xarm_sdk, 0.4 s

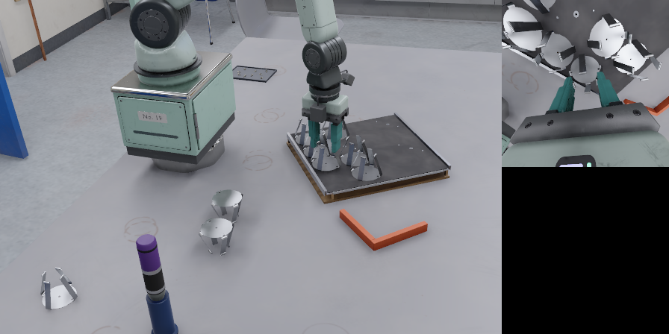R 379 -14 90, 0 0 -100, 98 -18 0, 43. Camera 714 -1230 812, -34 78 -52, 93 36 -7
arm.set_servo_cartesian([379.4, -13.9, 89.7, -179.9, -0.2, 79.4])
arm.set_gripper_position(388)

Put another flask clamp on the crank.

arm.set_servo_cartesian([379.3, -13.7, 84.7, -180.0, -0.3, 79.4])
arm.set_gripper_position(301)
